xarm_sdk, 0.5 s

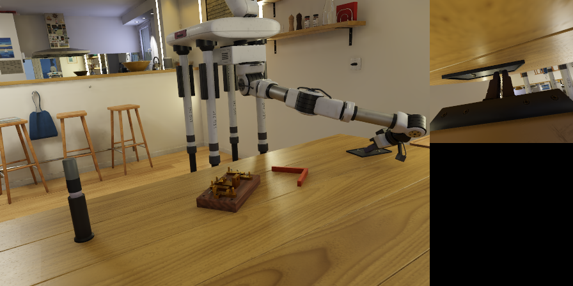R 699 229 23, -82 12 -56, -15 -99 0, 6. Base. Camera 1423 -922 399, -84 49 -24, 52 85 -7
arm.set_servo_cartesian([698.9, 229.4, 22.7, 179.9, 55.8, -8.5])
arm.set_gripper_position(49)
base.move(0.0, 0.0, 0.0)

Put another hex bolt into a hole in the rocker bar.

arm.set_servo_cartesian([698.8, 211.3, 82.2, 179.4, 53.9, -8.4])
arm.set_gripper_position(54)
base.move(0.0, 0.1, 0.0)
